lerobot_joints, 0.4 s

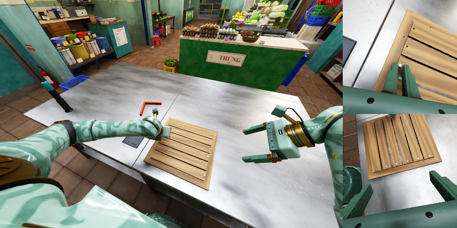R joints 43 27 -19 113 124 -134 12, 461 -136 192, 1 59 -81, 100 -3 -1, 110. L joints 47 49 -65 121 53 -94 106, 479 213 42, 51 1 -86, 17 -98 9, 10. Torso joints 285. Base. Head 23 46. Camera 162 32 562, 64 27 -72, 39 -92 0
{"right_j1.pos": 43.4, "right_j2.pos": 27.1, "right_j3.pos": -18.5, "right_j4.pos": 112.8, "right_j5.pos": 124.4, "right_j6.pos": -133.9, "right_j7.pos": 11.9, "right_grip.pos": 100, "left_j1.pos": 46.8, "left_j2.pos": 49.0, "left_j3.pos": -65.1, "left_j4.pos": 121.1, "left_j5.pos": 53.3, "left_j6.pos": -94.2, "left_j7.pos": 106.4, "left_grip.pos": 9, "t1.pos": 285.2, "forward.pos": 0.0, "left.pos": 0.0, "turn_left.pos": 0.0, "pan.pos": 23.1, "tilt.pos": 45.6}

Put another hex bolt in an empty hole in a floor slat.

{"right_j1.pos": 43.4, "right_j2.pos": 27.1, "right_j3.pos": -18.5, "right_j4.pos": 112.9, "right_j5.pos": 124.4, "right_j6.pos": -133.9, "right_j7.pos": 11.9, "right_grip.pos": 100, "left_j1.pos": 48.1, "left_j2.pos": 49.8, "left_j3.pos": -63.9, "left_j4.pos": 123.2, "left_j5.pos": 57.1, "left_j6.pos": -96.9, "left_j7.pos": 107.5, "left_grip.pos": 9, "t1.pos": 285.2, "forward.pos": 0.0, "left.pos": -0.1, "turn_left.pos": 0.0, "pan.pos": 23.3, "tilt.pos": 45.6}
